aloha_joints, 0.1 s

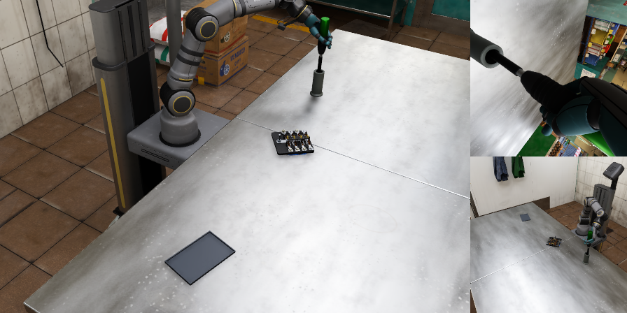R joints -54 14 6 75 -46 57 -21, 431 367 213, 72 -44 -54, 35 90 -26, 0, tips 15 51 97, 19 57 103, 4 34 100. Torso joints 309. Base. Camera 994 -1151 949, -41 68 -61, 85 53 1
[-0.950, 0.252, 0.112, 1.309, -0.810, 0.993, -0.362, 0.00, 0.015, 0.051, 0.097, 0.019, 0.057, 0.103, 0.004, 0.034, 0.100, 0.309, 0.000, 0.000, 0.000]

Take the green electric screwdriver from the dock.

[-0.943, 0.278, 0.110, 1.141, -0.774, 1.158, -0.415, 0.01, 0.015, 0.066, 0.087, 0.018, 0.048, 0.102, 0.004, 0.030, 0.098, 0.309, 0.000, 0.000, 0.000]
